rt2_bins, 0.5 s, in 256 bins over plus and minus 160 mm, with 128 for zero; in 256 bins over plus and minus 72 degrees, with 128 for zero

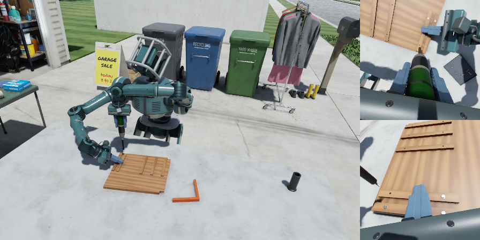R 446 -33 35, -34 74 -58, 91 42 0, 0. L 386 -42 237, 0 0 -100, 26 -97 0, 35. Base. Camera 1360 533 930, -83 -21 -51, -27 96 4

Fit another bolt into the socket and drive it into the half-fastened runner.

0 128 128 128 128 128 128 255 128 128 115 128 128 128 255 128 128 128
